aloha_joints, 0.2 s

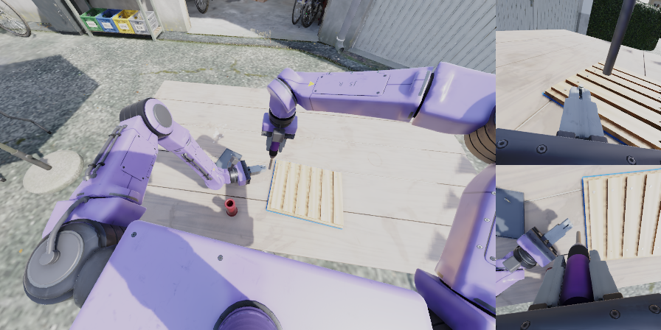R joints 123 12 61 94 99 83 40, 464 3 1021, -1 -1 -100, 7 -100 1, 30. L joints 93 17 19 100 -93 78 146, 476 30 834, 50 -86 -12, -87 -50 0, 2. Torso joints 772. Base. Camera 116 16 1471, 49 11 -86, 22 -97 0
[1.631, 0.289, 0.326, 1.748, -1.625, 1.368, 2.541, 0.02, 2.148, 0.207, 1.057, 1.644, 1.734, 1.443, 0.690, 0.32, 0.772, 0.000, 0.000, 0.000]

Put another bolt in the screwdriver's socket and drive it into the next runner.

[1.631, 0.289, 0.327, 1.748, -1.625, 1.369, 2.539, 0.00, 2.137, 0.149, 1.073, 1.548, 1.746, 1.477, 0.652, 0.22, 0.772, 0.000, 0.000, 0.000]
